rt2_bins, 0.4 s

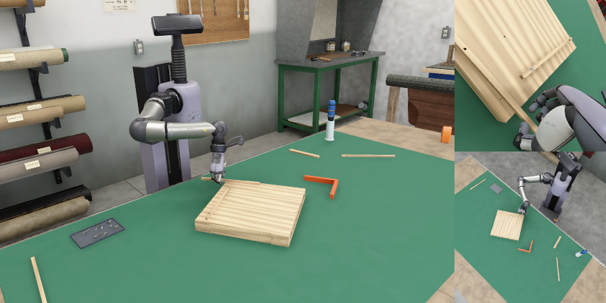R 466 -248 42, -11 30 -95, 32 -89 -32, 9, tips 14 24 90, 15 55 91, 5 36 62, -8 34 55. Base. Camera 1250 -1228 654, -57 74 -37, 80 59 -4

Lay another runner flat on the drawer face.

0 149 136 151 90 115 129 225 128 128 128 128 128 128 128 128 128 128 128 128 128 128 128
